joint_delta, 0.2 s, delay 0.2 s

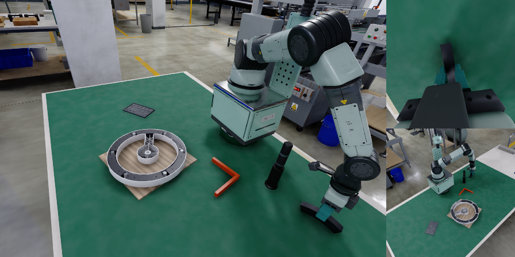R joints -63 63 26 94 -45 34 12, 76 479 41, 1 1 -100, 97 24 1, 23. Camera 659 572 616, -45 -67 -58, -85 52 6

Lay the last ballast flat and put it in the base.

R391462408541424471650477
